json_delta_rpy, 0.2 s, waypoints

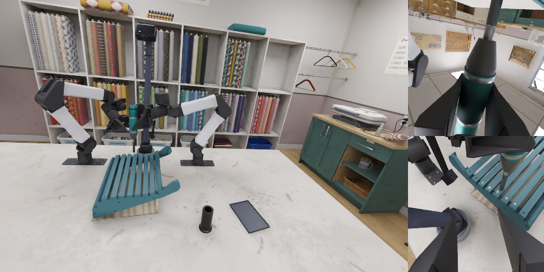R 40 -72 196, 49 62 -62, 83 -55 10, 62. L 153 -39 241, 65 -76 -7, 76 65 0, 37. Camera 990 135 556, -91 18 -37, 15 98 11

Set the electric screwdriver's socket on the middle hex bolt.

{"right": {"position": {"x": 0.2, "y": 0.1, "z": 0.2}}, "left": {"rotation": {"roll": 0.1, "pitch": 0.0, "yaw": 0.0}, "grip": 0.36}}
